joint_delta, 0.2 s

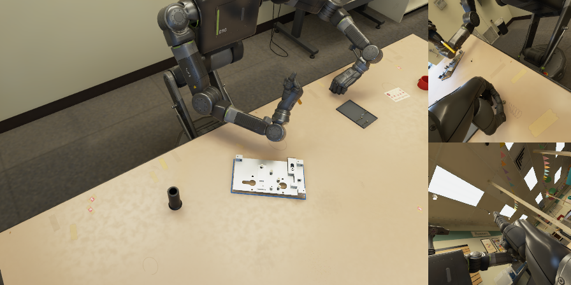R joints 36 -1 -31 60 148 -95 -14, 374 42 256, -87 29 40, 49 64 60, 0, tips 67 94 79, 21 38 75, 5 33 71, -11 28 66, -28 40 74. L joints 37 63 -44 77 107 -83 -101, 387 397 -3, 0 0 -100, 19 98 0, 0, tips 18 -37 106, 19 -51 108, 6 -43 68, -10 -41 60, -21 -40 55. Torso joints 272. Base. Camera 1072 -720 1057, -54 35 -77, 54 84 0

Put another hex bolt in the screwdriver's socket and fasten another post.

R501500500503500501500500t498501501i500501496m500501494r500503495l500501497 L414442671501406424516500t500497499i501503498m500500500r500500500l501500501 B500500500
